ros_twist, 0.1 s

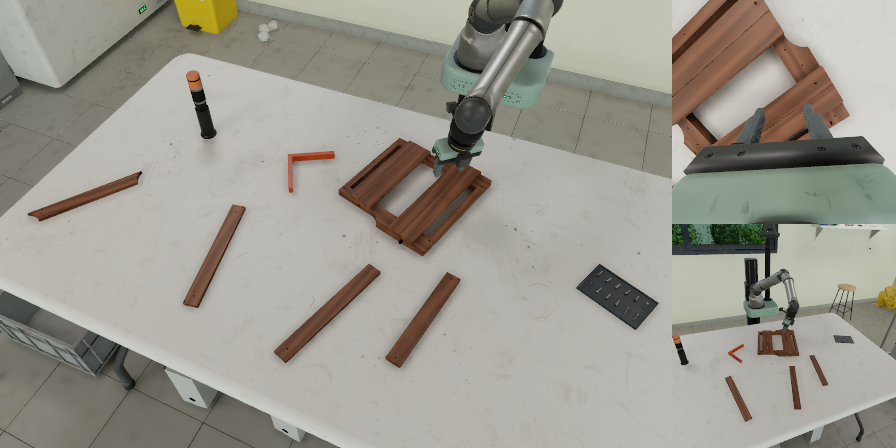R 615 71 840, -18 -17 -97, -67 74 0, 56. Base. Camera 1636 258 1849, -57 -29 -77, -42 91 -3

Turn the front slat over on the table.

twist: {linear: {x: 0.035, y: -0.022, z: 0.008}, angular: {x: -0.13, y: 0.12, z: 0.69}}
gripper: {position: 0.056}
cmd_vel: {linear: {x: 0.000, y: 0.000}, angular: {z: 0.00}}
